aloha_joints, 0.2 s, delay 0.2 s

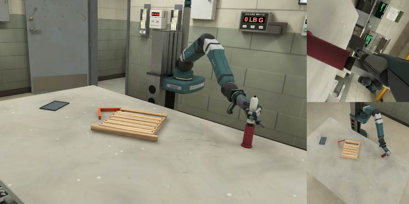R joints 38 54 76 -28 -73, 689 -524 135, 24 -91 -33, 97 21 11, 0, tips 65 96 79, 22 32 68, 4 34 59. Torso joints 508. Base. Camera 977 -1580 501, -57 77 -29, 79 60 6
[0.662, 0.940, 1.319, -0.496, -1.276, 0.00, 0.065, 0.096, 0.079, 0.022, 0.032, 0.068, 0.004, 0.034, 0.059, 0.508, 0.000, 0.000, 0.000]

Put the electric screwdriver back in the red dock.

[0.661, 0.943, 1.314, -0.493, -1.276, 0.00, 0.064, 0.095, 0.079, 0.022, 0.054, 0.082, 0.005, 0.055, 0.085, 0.508, 0.000, 0.000, 0.000]
